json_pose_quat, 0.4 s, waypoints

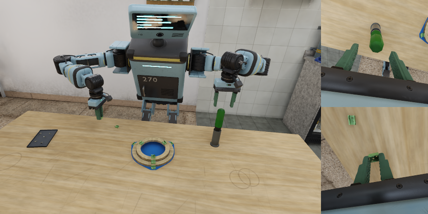R 383 -293 87, -2 0 -100, 100 -9 -2, 19. L 425 356 242, 0 0 -100, 6 -100 0, 66. Base. Camera 1271 146 656, -88 -9 -47, -12 99 2
{"right": {"position": [0.383, -0.293, 0.087], "rotation": [0.006, -0.738, -0.674, 0.005], "gripper": 0.019}, "left": {"position": [0.425, 0.356, 0.242], "rotation": [0.001, -1.000, -0.029, -0.001], "gripper": 0.066}, "base": [0.000, 0.000, 0.000]}

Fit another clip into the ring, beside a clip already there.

{"right": {"position": [0.453, -0.146, 0.088], "rotation": [0.014, -0.790, -0.613, 0.007], "gripper": 0.000}, "left": {"position": [0.425, 0.356, 0.244], "rotation": [0.000, -1.000, -0.029, -0.002]}}
